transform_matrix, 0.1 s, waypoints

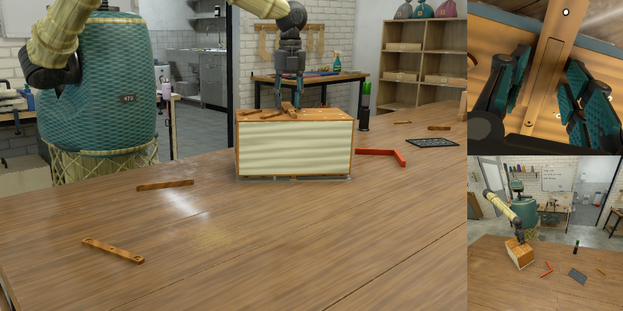R 687 272 194, -1 -1 -100, 61 80 -1, 43. Base. Camera 1514 -576 387, -75 59 -29, 62 79 -1
matrix: -0.795 0.606 -0.006 0.687 0.606 0.795 -0.005 0.272 0.001 -0.008 -1.000 0.194; gripper: 0.043
base: 0.000 0.000 0.000

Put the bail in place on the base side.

matrix: -0.801 0.599 -0.005 0.687 0.599 0.801 -0.004 0.272 0.001 -0.006 -1.000 0.194
